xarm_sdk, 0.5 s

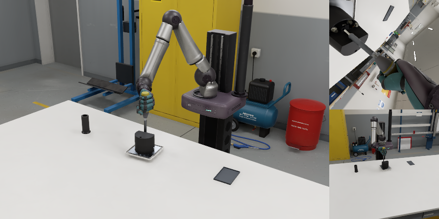R 554 -58 236, 100 6 -6, -7 99 -15, 0, tips 36 62 104, 19 34 73, 5 35 74, -9 28 69, -20 28 68. Base. Camera 1727 956 880, -74 -55 -38, -60 80 1
arm.set_servo_cartesian([554.2, -58.3, 235.6, -111.1, 80.7, -107.3])
arm.set_gripper_position(0)
arm.move_thumb(35.7, 61.9, 103.8)
arm.move_index(19.5, 34.4, 73.0)
arm.move_middle(5.4, 35.3, 74.4)
arm.move_ring(-8.5, 28.3, 69.3)
arm.move_little(-20.1, 27.5, 68.4)
base.move(0.0, 0.0, 0.0)

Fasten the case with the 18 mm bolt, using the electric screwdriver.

arm.set_servo_cartesian([555.7, -56.4, 230.5, -113.4, 80.5, -109.6])
arm.move_thumb(33.6, 73.4, 96.5)
arm.move_index(20.5, 44.5, 54.2)
arm.move_middle(5.1, 43.3, 50.4)
arm.move_ring(-9.5, 40.4, 50.4)
arm.move_little(-22.2, 40.7, 46.6)
base.move(0.0, 0.1, 0.0)
